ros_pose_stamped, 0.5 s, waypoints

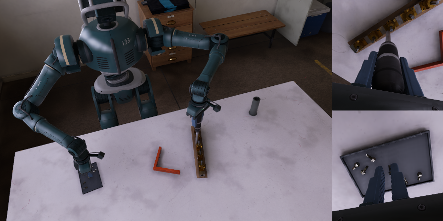R 459 -253 37, 0 0 -100, 100 5 0, 12. L 461 290 207, -2 -1 -100, 50 -87 0, 33. Base. Camera 1198 -37 1123, -67 17 -72, 29 96 -5
right_pose: {position: {x: 0.4591, y: -0.2530, z: 0.0369}, orientation: {x: 0.691, y: 0.723, z: -0.001, w: 0.000}}
right_gripper: {position: 0.0116}
left_pose: {position: {x: 0.4606, y: 0.2895, z: 0.2072}, orientation: {x: 0.966, y: 0.259, z: -0.013, w: 0.004}}
left_gripper: {position: 0.0333}
base: {forward: 0.0000, left: 0.0000, turn_left: 0.000}

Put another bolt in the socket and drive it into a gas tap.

right_pose: {position: {x: 0.4590, y: -0.2530, z: 0.0369}, orientation: {x: 0.691, y: 0.723, z: -0.001, w: 0.001}}
left_pose: {position: {x: 0.4607, y: 0.2894, z: 0.1984}, orientation: {x: 0.966, y: 0.259, z: -0.012, w: 0.004}}
left_gripper: {position: 0.0000}
base: {forward: 0.0000, left: 0.0002, turn_left: 0.000}
